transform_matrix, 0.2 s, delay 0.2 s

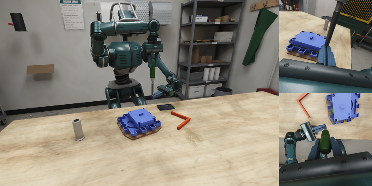R 461 0 326, -1 0 -100, 2 -100 0, 30. L 459 9 125, 8 -98 -19, -100 -9 2, 3. Base. Camera 1174 -435 466, -84 41 -35, 44 90 -2
right matrix: 1.000 0.018 -0.005 0.461 0.018 -1.000 -0.003 0.000 -0.005 0.003 -1.000 0.326; gripper: 0.030
left matrix: 0.036 -0.996 0.083 0.459 -0.190 -0.089 -0.978 0.009 0.981 0.020 -0.192 0.125; gripper: 0.003
base: 0.000 0.000 0.000

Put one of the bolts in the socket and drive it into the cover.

right matrix: 1.000 0.018 -0.004 0.461 0.018 -1.000 -0.002 0.000 -0.004 0.002 -1.000 0.326; gripper: 0.000
left matrix: 0.036 -0.996 0.083 0.459 -0.188 -0.088 -0.978 0.009 0.982 0.020 -0.190 0.125; gripper: 0.018
